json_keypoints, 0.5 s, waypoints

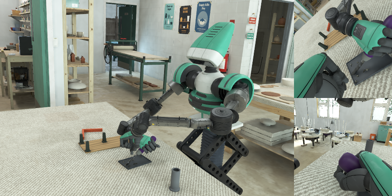R 403 34 48, -62 27 -73, -2 93 37, 0, tips 35 62 104, 20 35 72, 6 36 69, -9 32 63, -22 31 60. L 576 85 94, 0 1 -100, -16 99 1, 0, tips 21 -44 81, 17 -48 124, 6 -43 74, -10 -40 66, -22 -39 60. Base. Camera 1113 1171 686, -47 -84 -25, -88 48 5
{"right": {"points": [477.4, 1.5, 135.8, 402.8, 25.1, 44.3, 402.3, 43.7, 51.6], "thumb": [35.5, 61.9, 103.7], "index": [19.7, 35.3, 71.6], "middle": [5.5, 36.2, 68.5], "ring": [-9.2, 32.2, 63.4], "little": [-21.8, 31.1, 60.2]}, "left": {"points": [575.8, 84.5, 214.2, 574.2, 95.2, 94.2, 577.4, 75.4, 94.1], "thumb": [20.6, -44.0, 80.6], "index": [17.2, -47.5, 124.4], "middle": [5.7, -43.5, 73.9], "ring": [-9.6, -39.9, 66.0], "little": [-22.2, -39.2, 59.8]}, "base": [0.0, 0.0, 0.000]}

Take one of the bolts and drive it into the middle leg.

{"right": {"points": [477.7, -2.0, 134.5, 403.3, 31.8, 46.0, 403.7, 49.8, 54.7], "thumb": [34.2, 64.9, 102.2], "index": [21.6, 45.2, 55.5], "middle": [6.2, 45.2, 55.6], "ring": [-10.2, 43.2, 53.4], "little": [-21.0, 39.2, 48.4]}, "left": {"points": [575.8, 84.6, 214.1, 574.2, 95.2, 94.1, 577.4, 75.5, 94.0], "index": [16.9, -48.3, 125.0], "middle": [5.7, -43.5, 74.0], "ring": [-9.6, -39.9, 66.1]}}
